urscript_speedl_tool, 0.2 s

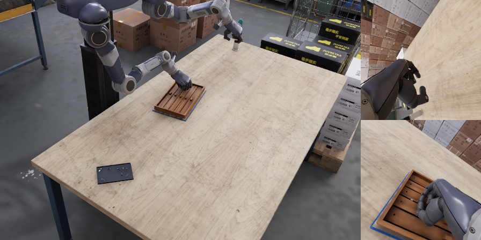R 100 1096 1664, 11 98 17, 92 -4 -39, 0, tips 18 40 106, 19 52 108, 7 44 66, -10 42 58, -22 41 53. L 349 837 1784, 4 91 42, -94 -11 33, 13, tips 18 -27 106, 17 -67 107, 7 -43 74, -10 -40 66, -21 -39 59. Base. Camera 1115, 4 62 78, 100 -7 0

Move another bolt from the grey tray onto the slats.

speedl(in_tool([0.001, -0.001, 0.006, 0.00, 0.00, 0.00]), a=5) # right
rq_move(255) # right
set_thumb([0.000, 0.000, 0.000]) # right
set_index([0.000, 0.000, 0.000]) # right
set_middle([0.000, 0.000, 0.000]) # right
set_ring([0.000, 0.000, 0.000]) # right
set_little([0.000, 0.000, 0.000]) # right
speedl(in_tool([0.000, 0.000, 0.000, 0.00, 0.00, 0.00]), a=5) # left
rq_move(221) # left
set_thumb([0.000, 0.000, 0.000]) # left
set_index([0.000, 0.000, 0.000]) # left
set_middle([0.000, 0.000, 0.000]) # left
set_ring([0.000, 0.000, 0.000]) # left
set_little([0.000, 0.000, 0.000]) # left
set_base([0.000, 0.000, 0.00])
